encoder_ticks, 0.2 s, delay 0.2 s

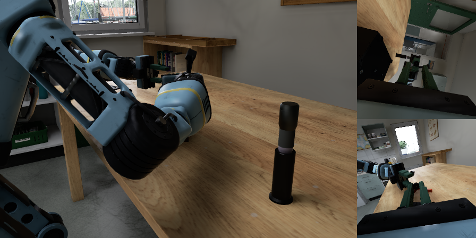R joints 54 36 -49 103 -56 28 -77, 500 -20 185, 27 96 0, 96 -27 0, 16. L joints 68 45 -70 106 -14 15 -21, 495 33 185, 32 -95 0, 0 0 100, 30. Torso joints 431. Base. Camera 50 -855 356, 46 83 -31, 87 -49 -2
2665,2456,1493,3217,1413,2368,1175,16,2824,2565,1249,3256,1892,2222,1813,30,431,0,0,2048

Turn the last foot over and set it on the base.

2665,2456,1492,3217,1413,2368,1175,0,2842,2530,1234,3236,1886,2204,1819,30,431,0,0,2048
